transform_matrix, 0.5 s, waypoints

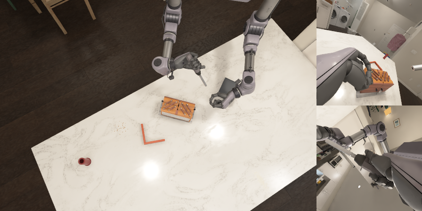R 370 -45 419, 55 70 46, -79 62 1, 0, tips 65 96 78, 20 33 76, 5 29 63, -10 28 59, -27 39 71. L 437 51 191, -6 -93 -36, -100 7 0, 0, tips 16 -42 107, 21 -52 109, 5 -44 68, -12 -41 60, -27 -38 54. Base. Camera 864 -172 1358, -28 -5 -96, -16 99 0
right matrix: 0.275 -0.787 0.552 0.370 0.365 0.616 0.698 -0.045 -0.890 0.010 0.457 0.419; gripper: 0.000; thumb: 0.065 0.096 0.078; index: 0.020 0.033 0.076; middle: 0.005 0.029 0.063; ring: -0.010 0.028 0.059; little: -0.027 0.039 0.071
left matrix: -0.021 -0.998 -0.064 0.437 -0.359 0.067 -0.931 0.051 0.933 0.004 -0.359 0.191; gripper: 0.000; thumb: 0.016 -0.042 0.107; index: 0.021 -0.052 0.109; middle: 0.005 -0.044 0.068; ring: -0.012 -0.041 0.060; little: -0.027 -0.038 0.054
base: 0.000 0.000 0.000

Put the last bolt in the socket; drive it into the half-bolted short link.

right matrix: 0.279 -0.782 0.557 0.372 0.351 0.623 0.699 -0.040 -0.894 0.000 0.449 0.415; thumb: 0.065 0.095 0.080; index: 0.020 0.033 0.071; middle: 0.005 0.031 0.059; ring: -0.010 0.029 0.056; little: -0.027 0.040 0.069
left matrix: -0.008 -0.996 -0.085 0.437 -0.379 0.082 -0.922 0.050 0.925 0.025 -0.378 0.191; thumb: 0.017 -0.044 0.107; index: 0.021 -0.049 0.106; middle: 0.005 -0.044 0.067
